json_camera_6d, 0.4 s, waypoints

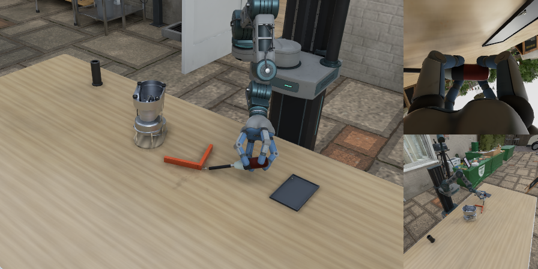R 170 90 1381, -9 90 -42, 34 -37 -86, 47, tips 0 -32 156, 31 0 156, 0 34 155, -33 0 156. Base. Camera 888, 3 -84 -54
{"arm": {"position": [0.170, 0.090, 1.381], "rotation": [0.936, 0.224, 0.270, 0.339, -0.373, -0.864], "gripper": 0.047, "thumb": [0.000, -0.032, 0.156], "index": [0.031, 0.000, 0.156], "middle": [0.000, 0.034, 0.155], "ring": [-0.033, 0.000, 0.156]}, "base": [0.000, 0.000, 0.000]}

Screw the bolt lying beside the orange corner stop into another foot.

{"arm": {"position": [0.170, 0.091, 1.380], "rotation": [0.938, 0.151, 0.314, 0.345, -0.279, -0.896], "gripper": 0.033, "thumb": [-0.001, -0.008, 0.145], "index": [0.002, -0.012, 0.141], "middle": [-0.008, 0.007, 0.143], "ring": [0.006, -0.010, 0.132]}, "base": [0.000, 0.000, 0.000]}
